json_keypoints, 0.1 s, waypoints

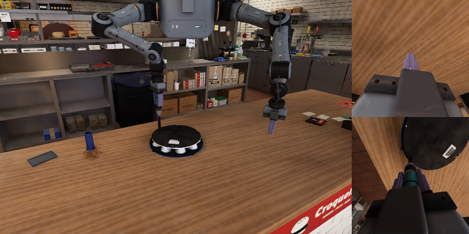R 307 -161 213, 0 0 -100, 84 55 0, 36. L 520 399 148, 0 0 -100, -46 -89 0, 0. Base. Camera 1440 -32 597, -92 -2 -38, -3 100 0
{"right": {"points": [306.1, -160.8, 333.5, 283.2, -176.1, 213.4, 329.9, -145.7, 213.5]}, "left": {"points": [519.3, 399.6, 267.9, 515.1, 390.5, 147.9, 524.2, 408.2, 147.9]}, "base": [0.0, 0.0, 0.000]}

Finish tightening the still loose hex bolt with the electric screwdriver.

{"right": {"points": [306.2, -161.5, 332.6, 297.9, -167.4, 212.6, 315.3, -156.0, 212.6]}, "left": {"points": [519.5, 399.0, 267.9, 514.7, 389.4, 148.0, 523.9, 407.2, 147.9]}, "base": [-0.2, 0.2, 0.001]}
